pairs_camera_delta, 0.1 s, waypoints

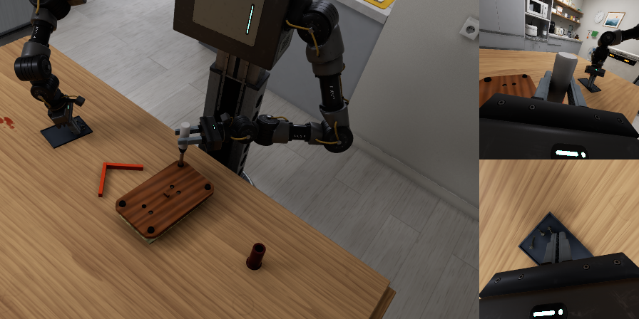R -574 -104 1644, 21 61 76, 16 75 -64, 3. L -185 -71 1453, -95 12 -29, -28 -75 61, 30. Base. Camera 1250, 17 -66 -73

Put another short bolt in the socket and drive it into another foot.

R: position x=+2 y=-5 z=-7 grip=-3 | L: position x=+2 y=-4 z=-5 rotation rx=+0.0 ry=+0.0 rz=-0.5 grip=-30 | base forward=+0 left=+0 turn_left=-0.1
